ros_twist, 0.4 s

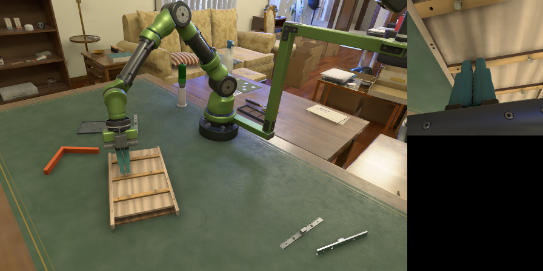R 456 39 818, 12 28 -95, -91 42 0, 6. Camera 721 629 1331, -60 -60 -53, -73 69 5

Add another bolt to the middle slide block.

twist: {linear: {x: -0.001, y: 0.001, z: -0.008}, angular: {x: 0.00, y: 0.00, z: 0.00}}
gripper: {position: 0.000}
